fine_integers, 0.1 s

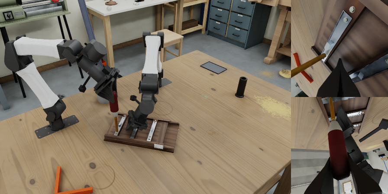R 287 -101 207, 54 47 -69, -66 75 -1, 35. L 303 -56 32, -10 -58 -81, 41 71 -57, 0. Camera 1027 -464 782, -67 47 -58, 59 81 -2
28742,-10062,20731,-8443,22086,3433,3478,30266,-5577,3172,6714,28729,-9630,0

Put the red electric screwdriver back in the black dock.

28830,-10002,20736,-8442,22126,3418,2991,30256,-5591,3190,6716,28729,-9615,0
